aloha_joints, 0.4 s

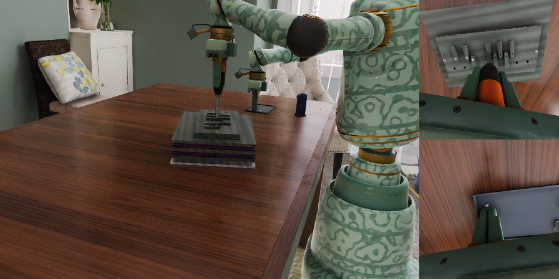R joints 77 28 -82 98 103 -108 99, 491 -107 16, -1 0 -100, 7 -100 -1, 2. L joints 94 70 -70 104 136 -128 79, 478 394 200, 0 0 -100, 0 -100 0, 30. Torso joints 241. Base. Camera 107 1447 391, 33 -89 -31, -93 -36 4
[1.635, 1.222, -1.226, 1.819, 2.368, -2.232, 1.386, 0.27, 1.351, 0.494, -1.433, 1.705, 1.791, -1.880, 1.723, 0.01, 0.241, 0.000, 0.000, 0.000]

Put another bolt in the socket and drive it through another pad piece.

[1.624, 1.225, -1.225, 1.824, 2.354, -2.220, 1.379, 0.00, 1.344, 0.522, -1.319, 1.750, 1.831, -1.855, 1.561, 0.00, 0.240, 0.000, 0.000, 0.000]
